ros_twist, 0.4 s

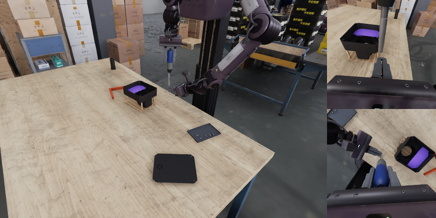R 322 57 1069, 0 -1 -100, 71 -70 1, 30. L 317 66 887, 16 -90 -41, -98 -18 0, 2. Base. Camera 962 785 1394, -53 -64 -55, -78 63 1

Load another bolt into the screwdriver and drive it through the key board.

right_twist: {linear: {x: 0.000, y: 0.000, z: -0.001}, angular: {x: 0.00, y: 0.00, z: 0.00}}
right_gripper: {position: 0.000}
left_twist: {linear: {x: 0.013, y: 0.004, z: 0.036}, angular: {x: 0.02, y: 0.01, z: -0.01}}
left_gripper: {position: 0.000}
cmd_vel: {linear: {x: 0.000, y: 0.000}, angular: {z: 0.000}}
